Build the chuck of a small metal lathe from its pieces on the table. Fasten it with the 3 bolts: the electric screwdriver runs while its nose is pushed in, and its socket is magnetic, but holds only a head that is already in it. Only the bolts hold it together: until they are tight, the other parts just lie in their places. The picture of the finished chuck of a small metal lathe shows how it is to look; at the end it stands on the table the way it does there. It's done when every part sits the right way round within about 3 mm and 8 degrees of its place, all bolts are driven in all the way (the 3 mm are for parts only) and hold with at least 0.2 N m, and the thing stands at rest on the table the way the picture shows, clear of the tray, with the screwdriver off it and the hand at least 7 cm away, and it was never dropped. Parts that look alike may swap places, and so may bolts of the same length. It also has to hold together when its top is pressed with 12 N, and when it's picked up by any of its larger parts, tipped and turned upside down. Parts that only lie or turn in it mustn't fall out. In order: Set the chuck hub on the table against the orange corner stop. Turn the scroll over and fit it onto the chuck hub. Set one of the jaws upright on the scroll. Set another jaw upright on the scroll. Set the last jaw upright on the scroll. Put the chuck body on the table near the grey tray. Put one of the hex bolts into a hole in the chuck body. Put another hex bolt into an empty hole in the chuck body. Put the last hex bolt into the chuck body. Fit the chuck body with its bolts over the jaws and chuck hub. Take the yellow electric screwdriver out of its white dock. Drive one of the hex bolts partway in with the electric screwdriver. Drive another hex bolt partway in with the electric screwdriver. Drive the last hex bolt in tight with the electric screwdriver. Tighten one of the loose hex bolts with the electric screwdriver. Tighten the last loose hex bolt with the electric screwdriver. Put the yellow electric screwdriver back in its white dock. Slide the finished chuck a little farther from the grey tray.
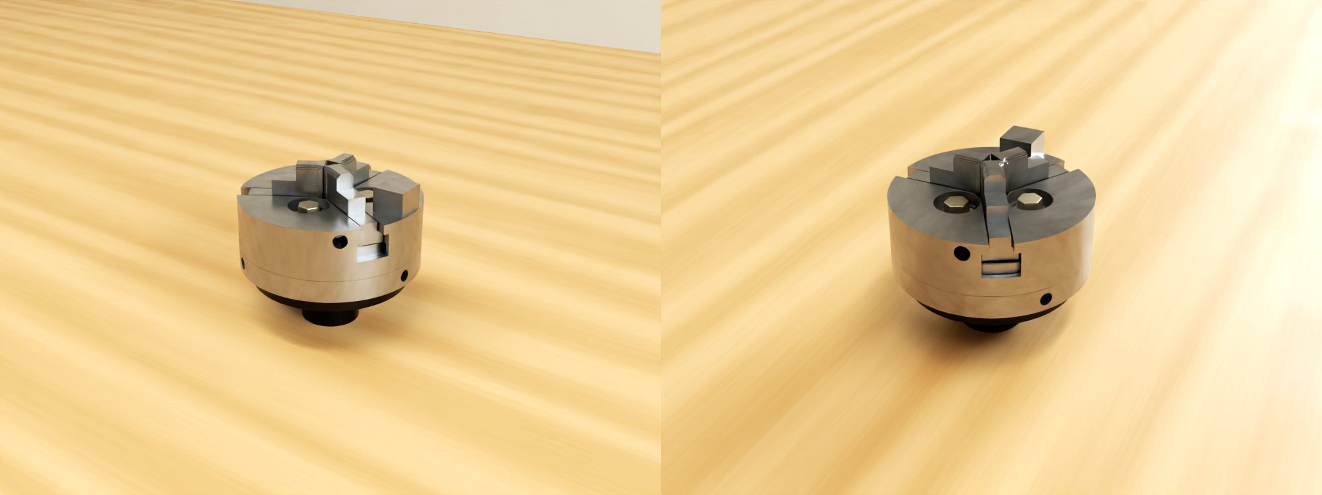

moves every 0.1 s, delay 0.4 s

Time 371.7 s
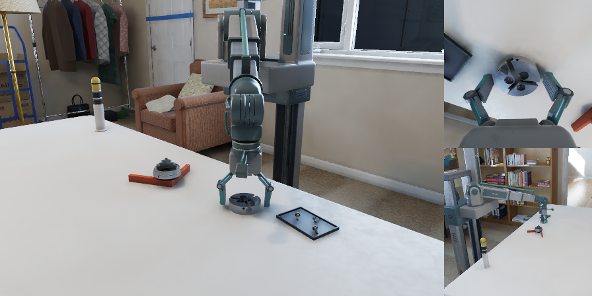C518 R512594443501600499401501511093e512531467

R500485500
R500493500
hold
hold
hold
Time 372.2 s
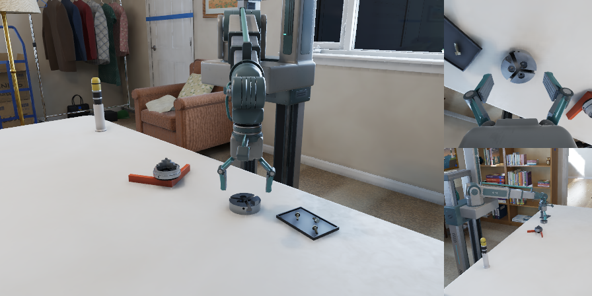C518 R512585443501600499401501511093e513523468

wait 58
R500498500
R500492499
R504488497500500500478
R515488489
R528493480
R539500470
R545505465
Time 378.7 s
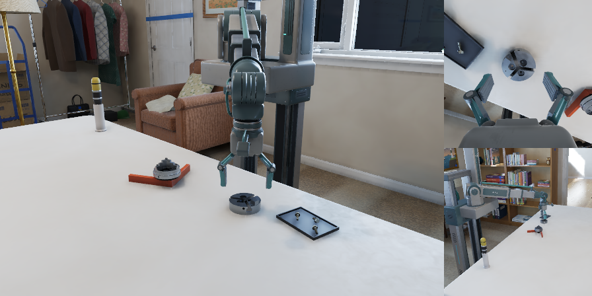C518 R513582443501600499401501511093e513521467

R548508463
R548509464
R544509466
R538508470
R529506477
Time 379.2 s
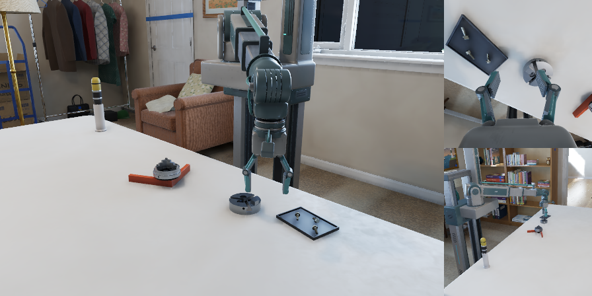C518 R528582432500600499401500511071e526521456

R520504485
R511502492
hold
hold
hold
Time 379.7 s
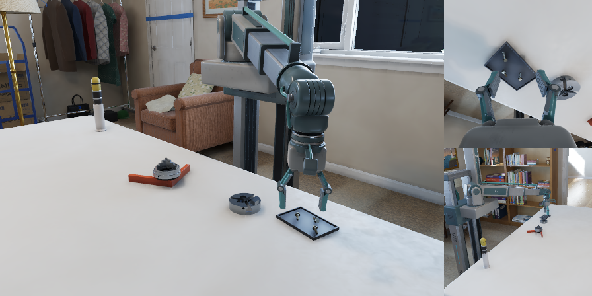C518 R543585420500600499401500511071e539524444

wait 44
R499500502500500500460
R498500508500502500460
R496499516500504500460
R495499527500507500465
R494500533500508500500
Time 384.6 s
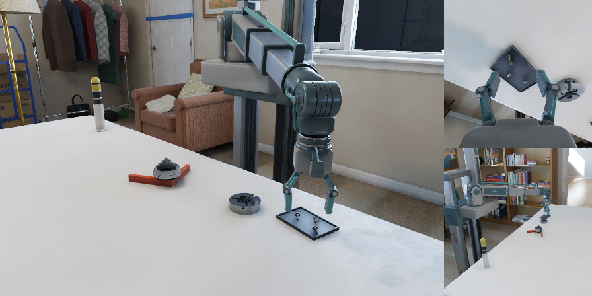C518 R544585419501600499401501511071e540524443

R495505528500507500500
R496508518500505500500
R498508508
hold
hold
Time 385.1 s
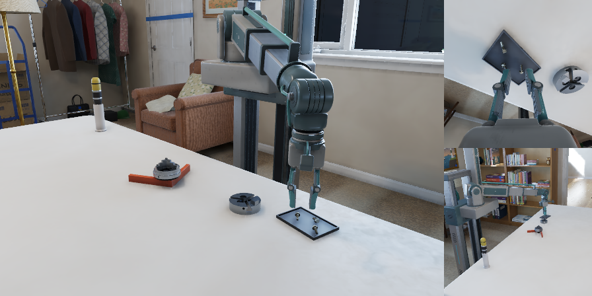C518 R542585429500600499402501520029e538524453

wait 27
R500501500500500500492
R500504502
R500508503500499500500
R501510504
R501511504
